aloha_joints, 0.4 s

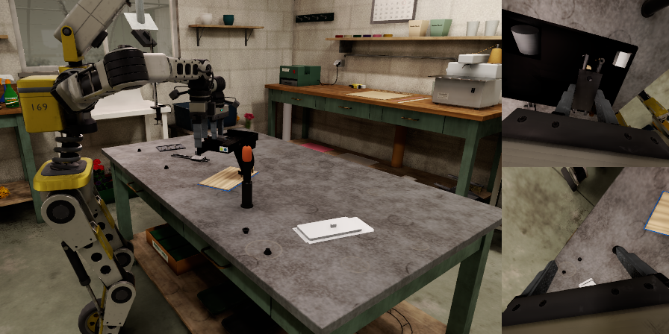R joints 121 59 -116 113 105 -85 70, 399 -259 1052, -1 0 -100, 34 94 0, 110. L joints 95 20 -101 73 97 -82 5, 530 95 970, 0 0 -100, -73 -68 0, 37. Torso joints 445. Base. Camera 202 -1365 1336, 29 90 -32, 95 -31 0
[1.650, 0.352, -1.769, 1.267, 1.693, -1.425, 0.081, 0.33, 2.116, 1.024, -2.024, 1.968, 1.832, -1.491, 1.218, 1.00, 0.445, 0.000, 0.000, 0.000]

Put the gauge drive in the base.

[1.633, 0.360, -1.773, 1.270, 1.680, -1.411, 0.078, 0.24, 2.116, 1.024, -2.024, 1.969, 1.831, -1.491, 1.218, 1.00, 0.445, 0.000, 0.000, 0.000]
